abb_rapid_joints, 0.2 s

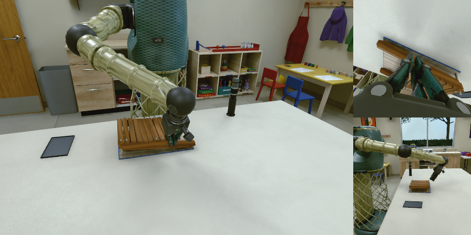R joints 83 11 78 63 110 97 -147, 773 44 81, -50 -9 -86, 30 -95 -7, 6. Torso joints 696. Base. Camera 1463 4 517, -89 8 -45, 8 100 2
MoveAbsJ [82.6,10.9,77.6,63.5,109.8,97.3,-146.6], vmax, fine, tool0;
g_MoveTo 6.2;
Set_torso [696.1];
Set_base [0.0,0.0,0.0];

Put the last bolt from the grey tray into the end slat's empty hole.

MoveAbsJ [82.6,11.4,77.6,64.8,109.9,97.0,-145.8], vmax, fine, tool0;
g_MoveTo 0.0;
